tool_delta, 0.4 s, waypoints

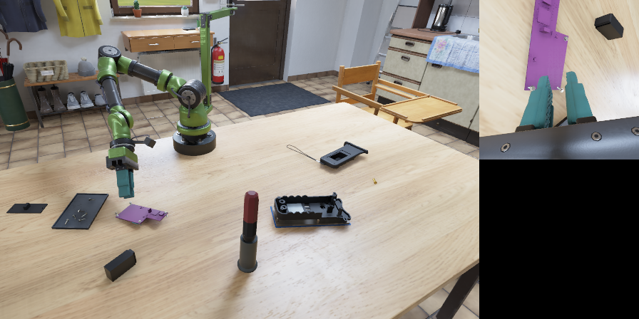R -302 528 676, 19 69 -70, -7 -70 -71, 20. Camera 584, 2 52 86, 100 -3 0

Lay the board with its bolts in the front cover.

R506515506487499455500
